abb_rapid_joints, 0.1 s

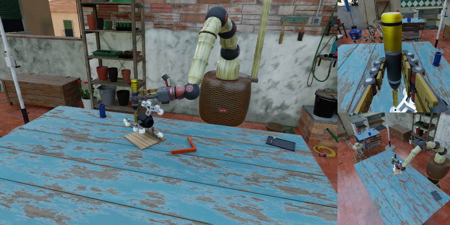R joints 14 48 16 81 -95 71 -37, 685 -429 288, 2 -98 -20, -100 -3 1, 30. Torso joints 274. Base. Camera 1643 -17 664, -89 -22 -41, -25 97 2
MoveAbsJ [13.7,47.9,15.6,80.7,-94.9,71.5,-36.6], vmax, fine, tool0;
g_MoveTo 30.1;
Set_torso [274.5];
Set_base [0.0,0.0,0.0];

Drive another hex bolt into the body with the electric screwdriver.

MoveAbsJ [13.6,48.0,15.6,80.6,-94.9,71.7,-36.5], vmax, fine, tool0;
g_MoveTo 0.1;
Set_base [0.0,0.1,0.0];
